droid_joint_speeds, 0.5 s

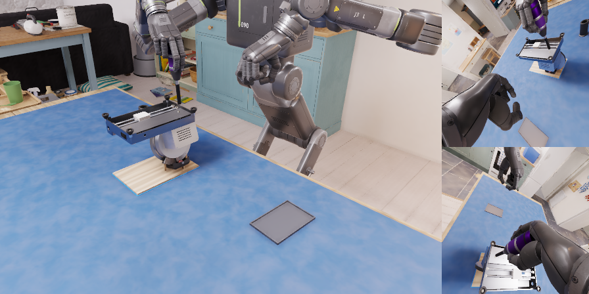R joints 65 14 -43 97 71 -92 -3, 446 32 332, -5 5 -100, 34 94 3, 28, tips 14 28 124, 24 71 125, 6 71 125, -10 43 56, -22 41 51. L joints 68 80 -54 121 90 -67 6, 401 297 322, 0 0 -100, -82 57 0, 3, tips 18 -33 106, 18 -60 108, 7 -43 74, -10 -40 66, -22 -39 59. Torso joints 342. Base. Camera 1058 834 621, -62 -62 -49, -71 70 0

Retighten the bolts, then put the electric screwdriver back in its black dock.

[-0.15, 0.18, 0.24, 0.31, 0.16, 0.09, 0.03, 0.86, 0.000, 0.000, 0.000, 0.000, 0.000, 0.000, 0.000, 0.000, 0.000, 0.000, 0.000, 0.000, 0.000, 0.000, 0.000, 0.00, 0.00, 0.00, 0.00, 0.00, 0.00, -0.01, 0.96, 0.000, 0.000, 0.000, 0.000, 0.000, 0.000, 0.000, 0.000, 0.000, 0.000, 0.000, 0.000, 0.000, 0.000, 0.000, 0.000, 0.000, 0.000, 0.000]
